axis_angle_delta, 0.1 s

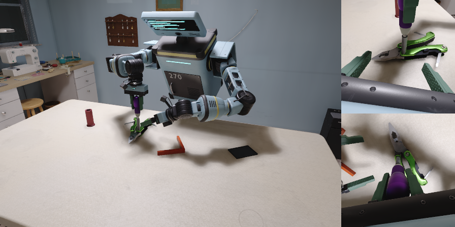R 547 -25 169, 0 1 -100, 21 -98 0, 34. L 557 64 108, 9 -87 -49, -97 3 -22, 110. Base. Camera 1366 670 601, -78 -47 -40, -52 86 0

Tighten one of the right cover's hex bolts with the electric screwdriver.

right position: 0.0 0.0 -0.4; rotation: -0.99 0.04 -0.14 0.3; gripper: 0.0
left position: 0.0 0.0 0.0; rotation: 0.70 0.71 0.05 0.1
base: 0.0 0.0 0.0
